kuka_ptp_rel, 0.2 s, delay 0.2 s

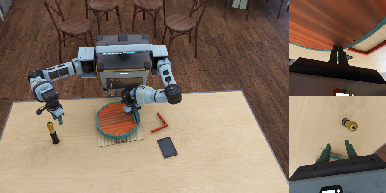R joints 115 71 -69 106 -86 108 -100, 456 -414 247, -1 0 -100, -71 -71 1, 44. L joints 121 11 -108 129 68 -97 149, 363 62 92, 37 22 -90, -49 87 1, 6. Torso joints 388. Base. Camera 1505 -17 1495, -70 8 -71, 9 100 3

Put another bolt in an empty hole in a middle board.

L: PTP_REL {A1 -0.03, A2 0.00, A3 0.01, A4 0.25, A5 0.00, A6 -0.13, A7 0.24}
L: GRIP(0.0)
